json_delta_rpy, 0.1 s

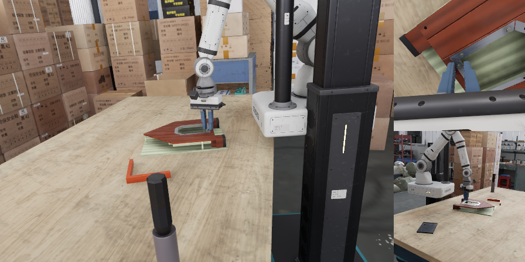R 34 402 61, 1 0 -100, 37 93 0, 14. Base. Camera -1004 390 427, 94 5 -34, 2 -100 -8

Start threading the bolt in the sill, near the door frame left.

{"arm": {"position": {"x": -0.5, "y": -0.1, "z": -0.8}, "rotation": {"roll": 0.0, "pitch": 0.1, "yaw": 7.0}}}
